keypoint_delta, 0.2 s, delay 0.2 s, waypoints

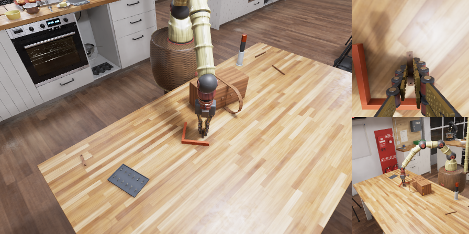R 116 807 790, 0 100 0, 99 1 -11, 10. Base. Camera 1587, -2 67 74, 100 2 0

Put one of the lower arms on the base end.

R500496500510500498490500500
